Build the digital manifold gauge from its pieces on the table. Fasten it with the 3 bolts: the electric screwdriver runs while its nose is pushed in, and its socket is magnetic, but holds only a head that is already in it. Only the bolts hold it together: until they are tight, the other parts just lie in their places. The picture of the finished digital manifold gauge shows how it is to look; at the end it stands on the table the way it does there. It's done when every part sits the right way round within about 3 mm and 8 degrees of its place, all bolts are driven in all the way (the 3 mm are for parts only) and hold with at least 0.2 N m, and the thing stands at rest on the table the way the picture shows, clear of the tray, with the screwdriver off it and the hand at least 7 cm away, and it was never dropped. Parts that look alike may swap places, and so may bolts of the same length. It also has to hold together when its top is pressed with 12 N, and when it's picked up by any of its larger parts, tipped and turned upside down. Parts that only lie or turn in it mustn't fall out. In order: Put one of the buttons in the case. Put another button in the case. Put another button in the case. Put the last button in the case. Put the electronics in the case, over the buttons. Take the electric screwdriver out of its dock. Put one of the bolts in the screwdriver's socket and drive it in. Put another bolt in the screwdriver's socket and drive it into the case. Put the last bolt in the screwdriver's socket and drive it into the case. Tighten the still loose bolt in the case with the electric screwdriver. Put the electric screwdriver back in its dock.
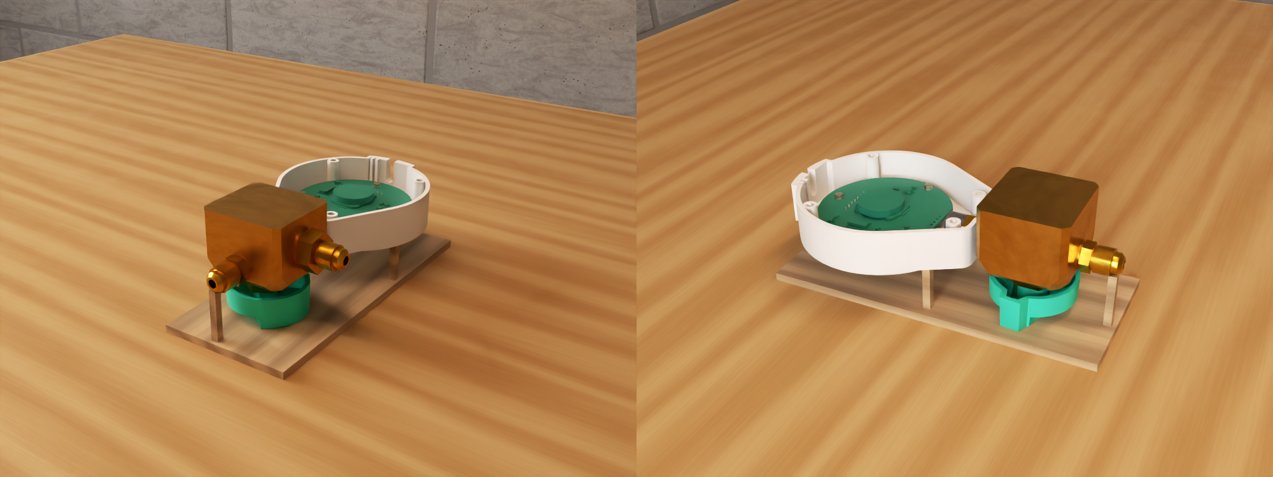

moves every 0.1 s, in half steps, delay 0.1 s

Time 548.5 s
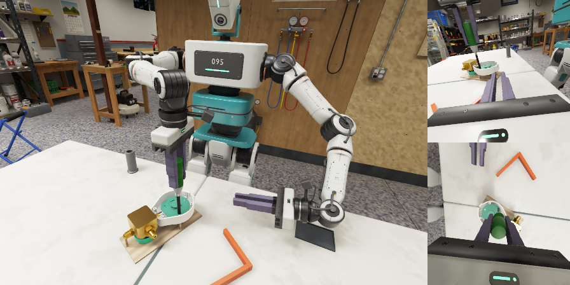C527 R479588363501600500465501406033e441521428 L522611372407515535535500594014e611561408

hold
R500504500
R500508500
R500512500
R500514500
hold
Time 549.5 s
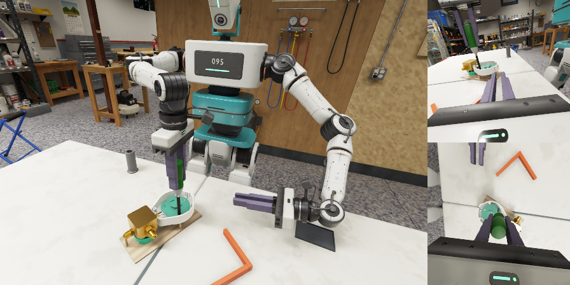C527 R479590363501600500465500406033e440522428 L522611373407515535535500594014e611561408

R498512501
hold
hold
hold
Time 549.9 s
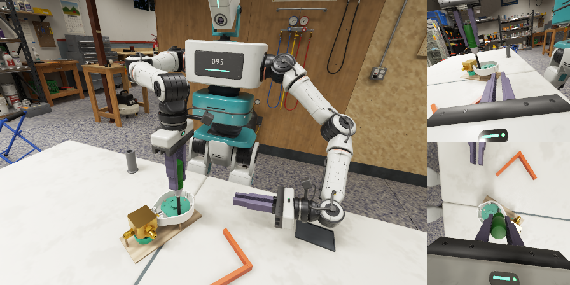C527 R479590363501600500465500406033e440522428 L522611373407515535535500594014e611561408

R499512503
hold
hold
R500512500
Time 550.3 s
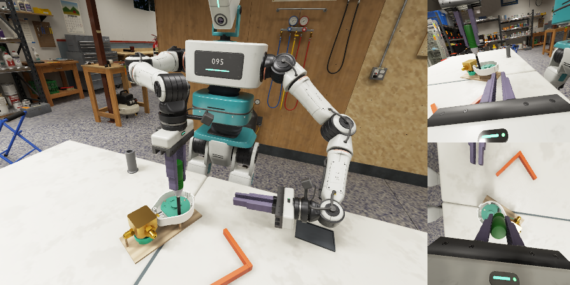C527 R479590363501600500465500406033e440522428 L522611373407515535535500594014e611561408

hold
hold
R499512503
hold
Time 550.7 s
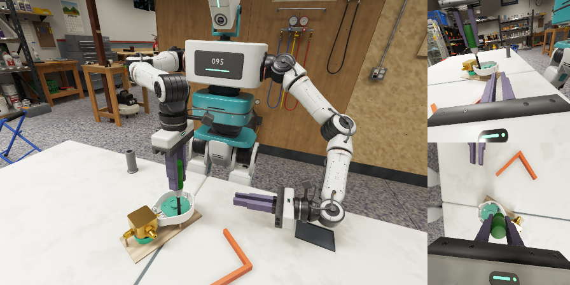C527 R479591363501600500465500406033e441523428 L522611373407515535535500594014e611561408

R498514501
hold
hold
hold
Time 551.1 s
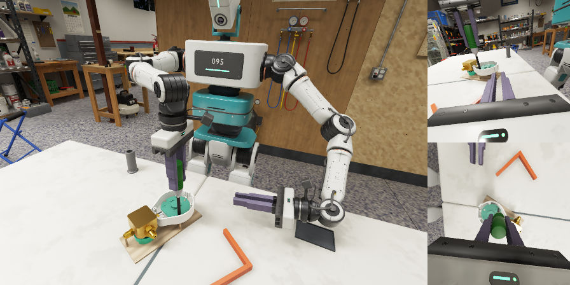C527 R479591363501600500465500406033e440523428 L522611373407515535535500594014e611561408

hold
hold
hold
hold
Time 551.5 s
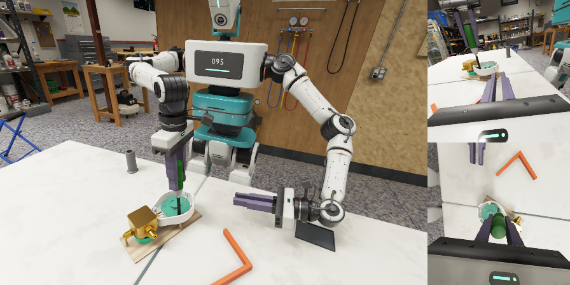C527 R479591363501600500465500406033e440523428 L522611373407515535535500594014e611561408

hold
hold
hold
hold
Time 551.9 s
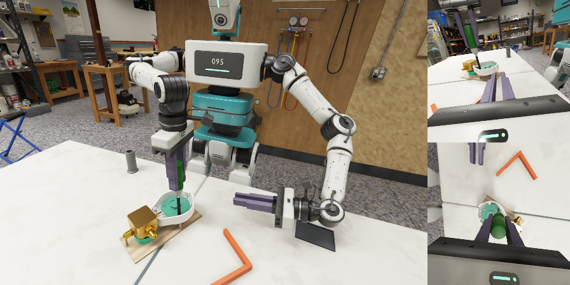C527 R479591363501600500465500406033e440523428 L522611373407515535535500594014e611561408

hold
hold
hold
hold
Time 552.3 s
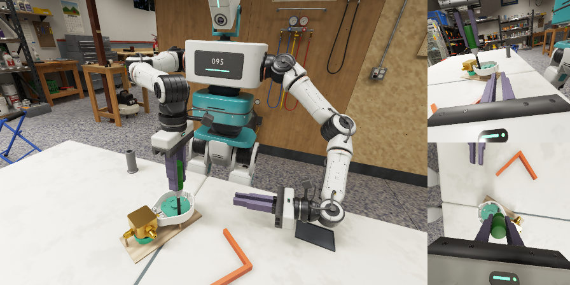C527 R479591363501600500465500406033e440523428 L522611373407515535535500594014e611561408

R499512503
hold
hold
hold
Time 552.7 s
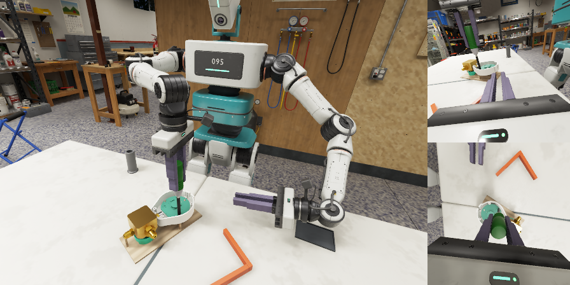C527 R479591363501600500465500406033e440523428 L522611373407515535535500594014e611561408

hold
hold
hold
R498512501
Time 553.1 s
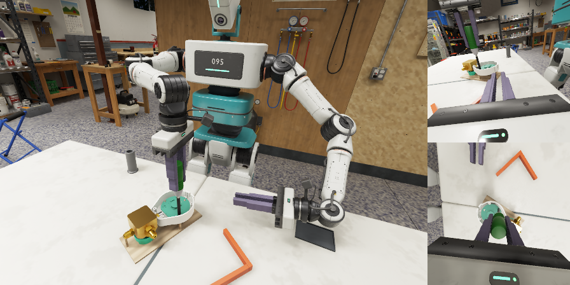C527 R479591363501600500466500406033e440523428 L522611373407515535535500594014e611561408

hold
hold
hold
hold
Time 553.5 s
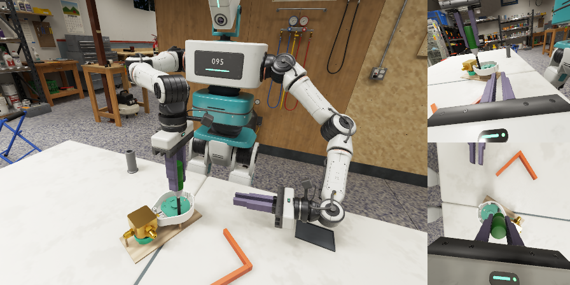C527 R479591363501600500465500406033e440523428 L522611373407515535535500594014e611561408

Re503496498
hold
hold
hold
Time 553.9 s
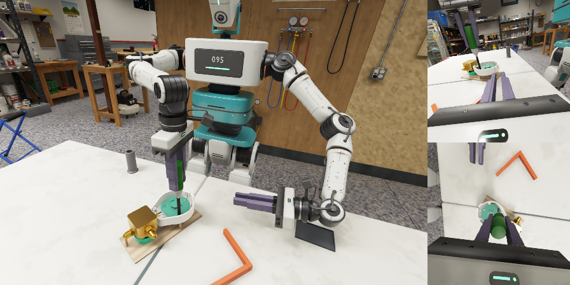C527 R479591363501600500465500406033e441522428 L522610373407515535535500594014e610560408

hold
hold
hold
hold
